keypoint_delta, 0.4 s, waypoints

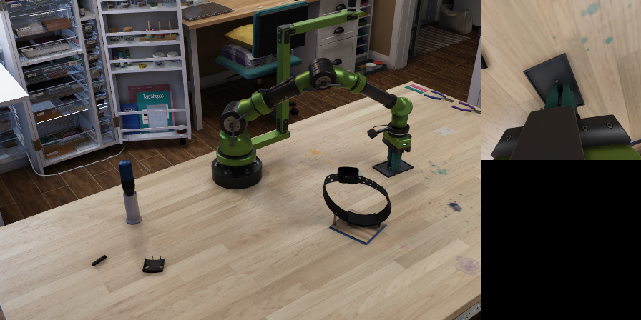R 491 982 1574, 0 100 0, 30 0 -95, 11. Camera 1757, -1 52 86, 100 3 0

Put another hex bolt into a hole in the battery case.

R500498500503500490497500510
